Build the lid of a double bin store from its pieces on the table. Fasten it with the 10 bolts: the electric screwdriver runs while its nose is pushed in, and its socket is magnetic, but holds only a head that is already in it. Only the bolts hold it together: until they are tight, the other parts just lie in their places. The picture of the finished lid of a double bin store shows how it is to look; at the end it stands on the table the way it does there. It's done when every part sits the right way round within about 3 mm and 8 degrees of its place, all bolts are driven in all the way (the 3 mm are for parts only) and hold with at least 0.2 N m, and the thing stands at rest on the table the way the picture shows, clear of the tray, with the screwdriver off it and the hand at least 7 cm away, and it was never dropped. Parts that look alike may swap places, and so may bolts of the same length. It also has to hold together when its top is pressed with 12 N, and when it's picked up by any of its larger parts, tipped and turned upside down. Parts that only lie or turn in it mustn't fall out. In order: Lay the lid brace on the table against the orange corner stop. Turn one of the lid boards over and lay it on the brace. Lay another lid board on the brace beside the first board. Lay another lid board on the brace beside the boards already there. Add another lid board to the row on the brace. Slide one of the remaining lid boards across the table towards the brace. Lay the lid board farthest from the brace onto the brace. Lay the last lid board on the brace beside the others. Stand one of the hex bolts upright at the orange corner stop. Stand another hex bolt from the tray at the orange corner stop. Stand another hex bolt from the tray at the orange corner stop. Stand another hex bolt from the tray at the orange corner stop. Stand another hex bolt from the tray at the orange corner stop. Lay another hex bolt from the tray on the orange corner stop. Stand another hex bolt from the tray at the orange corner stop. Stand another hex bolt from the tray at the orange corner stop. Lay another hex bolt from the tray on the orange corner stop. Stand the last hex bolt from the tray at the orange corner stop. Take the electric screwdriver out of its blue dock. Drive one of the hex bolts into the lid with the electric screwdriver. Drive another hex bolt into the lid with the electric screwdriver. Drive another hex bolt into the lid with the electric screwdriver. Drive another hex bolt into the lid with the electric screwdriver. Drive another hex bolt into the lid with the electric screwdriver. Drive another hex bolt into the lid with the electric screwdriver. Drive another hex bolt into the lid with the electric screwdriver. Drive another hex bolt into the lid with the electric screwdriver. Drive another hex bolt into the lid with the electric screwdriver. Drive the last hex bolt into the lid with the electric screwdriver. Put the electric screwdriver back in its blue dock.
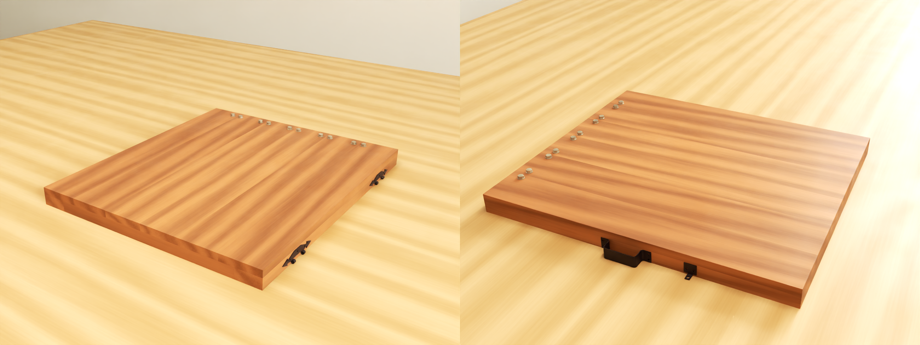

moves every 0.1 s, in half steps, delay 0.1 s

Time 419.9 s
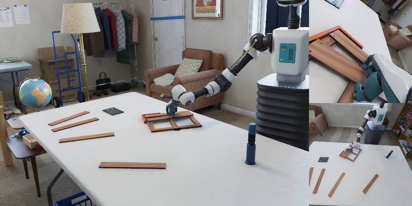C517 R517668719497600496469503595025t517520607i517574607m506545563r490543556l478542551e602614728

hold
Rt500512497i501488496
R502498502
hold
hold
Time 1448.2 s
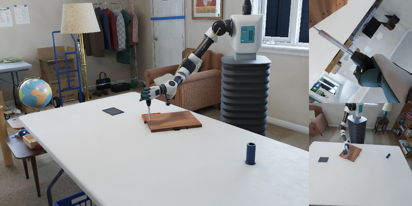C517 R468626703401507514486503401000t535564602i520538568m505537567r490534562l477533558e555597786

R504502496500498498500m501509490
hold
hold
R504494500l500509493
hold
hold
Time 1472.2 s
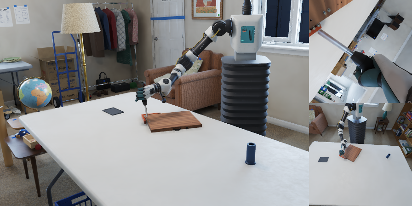C517 R461628714402513513487504401000t535564602i520538568m506537567r491534562l477534557e550591796

R505494522497500510500
R505500516499500508500
R503502510l500509493
R502502506m499508490
hold
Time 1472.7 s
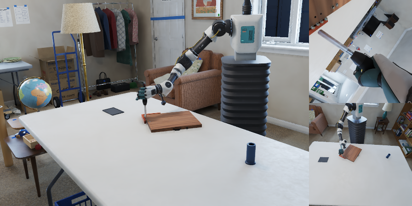C517 R461628719401505513487501401000t535564602i520538568m506537567r490534562l478534557e550590798

hold
hold
Ri502509490l499509493
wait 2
Rm500508490
hold
Rl500509494
hold
Rm501508489
Rr500509490
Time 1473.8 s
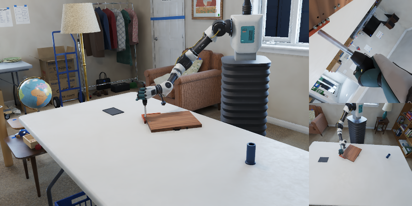C517 R461628719401506513487501401000t535564602i520538568m506537567r491534562l477534558e550590798

hold
Ri501509490
hold
hold
Rl499508493
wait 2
Rm500508490
hold
Rr499509490
hold
Ri501509489m499508489l500509493
R504498498
R504500498
R504504498
R502504498
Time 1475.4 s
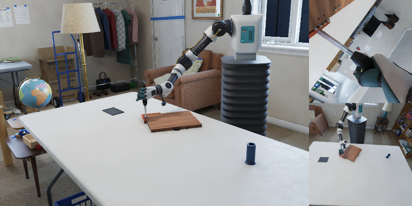C517 R461629719401506513487501401000t535564602i520538568m505537567r491534562l477534557e550591797

R502504500
R504502500m500508490
hold
R504498500
hold
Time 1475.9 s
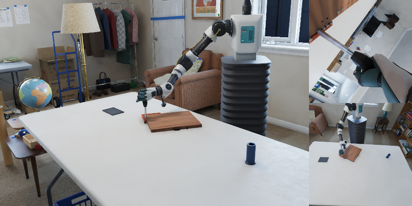C517 R461631719401506513487501401000t535564602i520538568m505537567r491534562l477534557e551591797

hold
Rm501508490
hold
hold
hold
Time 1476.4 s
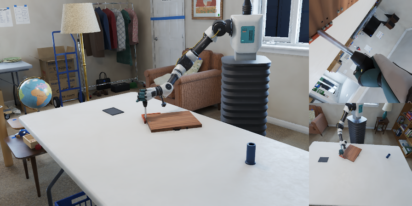C517 R461631719401506513487501401000t535564602i520538568m506537567r491534562l477534557e551591797

hold
hold
hold
hold
hold
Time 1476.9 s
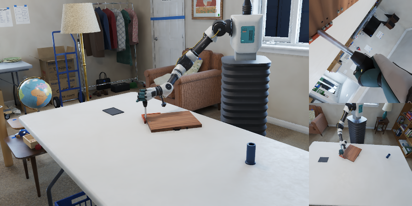C517 R461631719401506513487501401000t535564602i520538568m506537567r491534562l477534557e551591797

hold
R500500500m500508490
R498504500l500509493
R498506500
R498508500i501509490
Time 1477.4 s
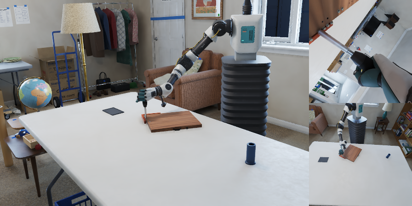C517 R461631719401506513487501401000t535564602i520538568m506537567r491534562l477534557e551591796

hold
R502504500
hold
hold
R506496500m499508489
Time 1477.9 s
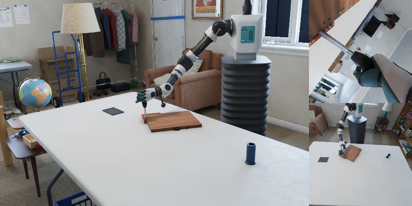C517 R460632719401507513487501401000t535564602i520538568m506537567r491534562l477534557e551592795

R508492499
hold
hold
hold
Rm500508490
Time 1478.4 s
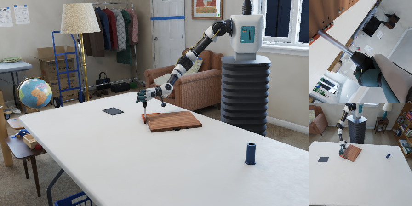C517 R461631719401506513487501401000t535564602i520538568m505537567r491534562l477534557e551592796

hold
Ri502509489
Rm501508489
hold
hold
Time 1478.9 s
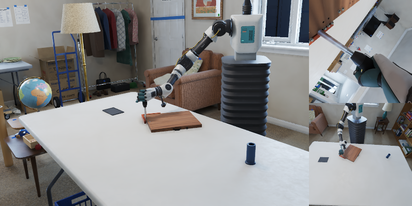C517 R461631719401506513487501401000t535564602i520538568m506537567r491534562l477534557e551592796

hold
hold
hold
Rl500508493
hold
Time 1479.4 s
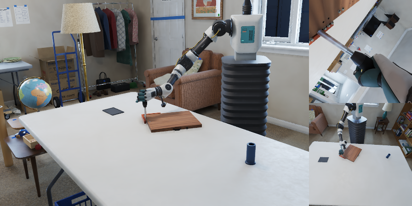C517 R461631719401506513487501401000t535564602i520538568m506537567r491534562l477534557e551592796

hold
hold
Rm500508490
hold
hold
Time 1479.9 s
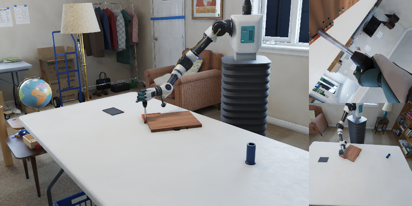C517 R461631719401506513487501401000t535564602i520538568m506537567r491534562l477534557e551592796

hold
Ri501509490
R504494498
R504490498
R504482498
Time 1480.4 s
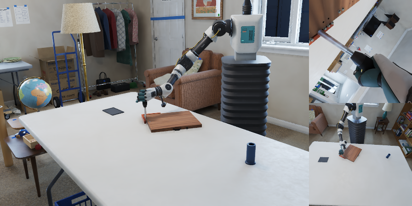C517 R461631719401506513487502401000t535564602i520538568m506537567r491534562l477534557e551592796

R502474498
R502470500
R504468498
R507474486m499508490
R512482471
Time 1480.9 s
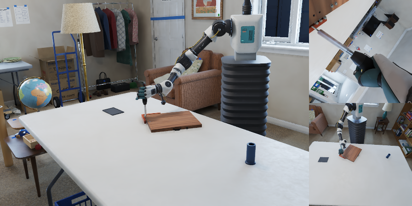C517 R461626718401506513487501401000t535564602i520538568m505537567r491534562l477534557e549590798

R519488455
R524490442498502500500
R526492436l499509494
R526492438m500508490
R523492446
